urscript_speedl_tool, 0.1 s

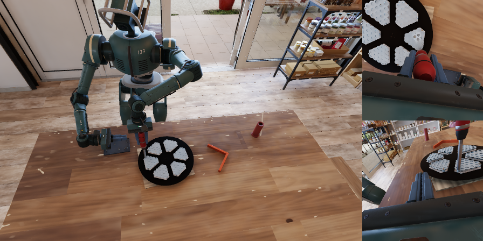R -280 882 635, 97 13 21, 21 0 -98, 2. L -159 785 546, 5 97 -25, -98 -1 -22, 30. Base. Camera 983, 3 75 66, 100 -4 0

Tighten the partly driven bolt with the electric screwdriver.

speedl(in_tool([0.000, 0.000, 0.000, 0.00, 0.00, 0.00]), a=5) # right
rq_move(254) # right
speedl(in_tool([0.000, 0.000, 0.000, 0.00, 0.00, 0.00]), a=5) # left
rq_move(255) # left
set_base([0.000, 0.000, 0.00])
